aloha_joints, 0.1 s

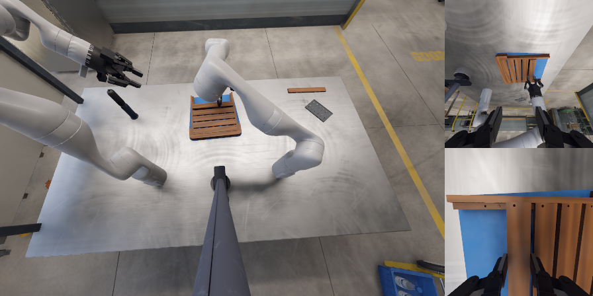R joints 63 63 62 82 -57 77 -82, 492 -19 52, -12 1 -99, -99 -4 12, 34. L joints -45 17 -17 99 -34 89 -55, 400 319 341, 0 -71 -70, 100 0 0, 53. Camera -104 -3 800, 36 -2 -93, -6 -100 0
[-0.781, 0.290, -0.297, 1.729, -0.596, 1.555, -0.953, 0.61, 1.107, 1.103, 1.091, 1.423, -0.993, 1.348, -1.433, 0.40]

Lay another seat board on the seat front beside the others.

[-0.781, 0.290, -0.297, 1.729, -0.596, 1.555, -0.953, 0.61, 1.109, 1.109, 1.091, 1.417, -0.990, 1.349, -1.441, 0.27]
